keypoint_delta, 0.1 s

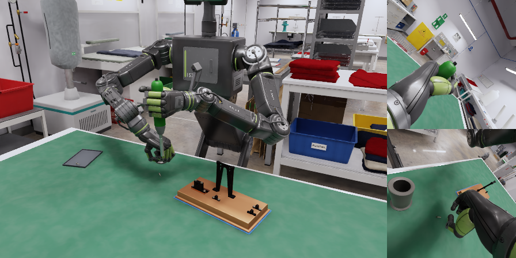R -111 506 979, 1 100 0, 100 -1 -7, 3, tips 17 34 106, 18 61 108, 6 43 75, -10 40 66, -21 39 59. L -158 223 842, -100 -6 -3, -4 12 99, 0, tips 35 -63 103, 20 -36 70, 5 -35 69, -9 -31 65, -21 -30 63. Base. Camera 562, 0 36 93, 100 -1 0

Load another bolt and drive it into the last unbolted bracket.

R502505499503500498494500505t500500501i500499500m500500500r500500500l500500500 L500499500500502500500502500t499498498i501492485m499488489r499488488l500490485 B500500500
